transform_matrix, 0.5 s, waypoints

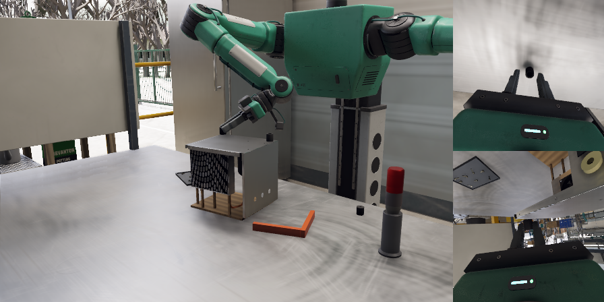R 527 -65 211, 72 -46 -52, 53 85 -2, 19. L 411 632 35, -1 0 -100, 0 -100 0, 38. Camera 1343 864 438, -64 -73 -24, -75 67 -3
right matrix: -0.443 0.534 0.720 0.527 0.264 0.845 -0.465 -0.065 -0.857 -0.016 -0.515 0.211; gripper: 0.019
left matrix: 1.000 0.000 -0.007 0.411 0.000 -1.000 -0.005 0.632 -0.007 0.005 -1.000 0.035; gripper: 0.038

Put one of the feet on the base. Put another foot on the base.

right matrix: -0.442 0.534 0.720 0.527 0.264 0.845 -0.465 -0.065 -0.857 -0.016 -0.515 0.211; gripper: 0.000
left matrix: 1.000 0.000 0.000 0.411 0.000 -1.000 -0.005 0.633 0.000 0.005 -1.000 0.020
